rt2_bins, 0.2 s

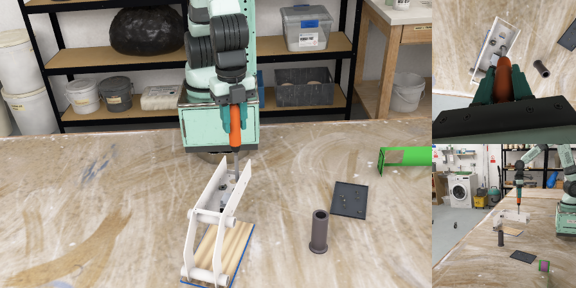R 387 58 1084, 0 0 -100, -34 94 0, 30. Camera 1247 88 1579, -84 -8 -54, -4 100 -8

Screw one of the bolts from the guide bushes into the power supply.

0 129 129 122 128 128 128 255
